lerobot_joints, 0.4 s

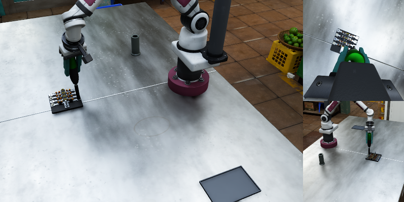R joints -4 34 95 -44 58 82, 452 -59 141, 11 -37 -93, -96 -27 0, 31. Camera 518 875 728, -29 -72 -63, -93 37 0
{"j1.pos": -3.7, "j2.pos": 34.1, "j3.pos": 95.5, "j4.pos": -44.3, "j5.pos": 58.0, "j6.pos": 81.7, "grip.pos": 39}

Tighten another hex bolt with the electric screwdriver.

{"j1.pos": -3.5, "j2.pos": 33.4, "j3.pos": 96.2, "j4.pos": -44.2, "j5.pos": 57.3, "j6.pos": 80.5, "grip.pos": 0}
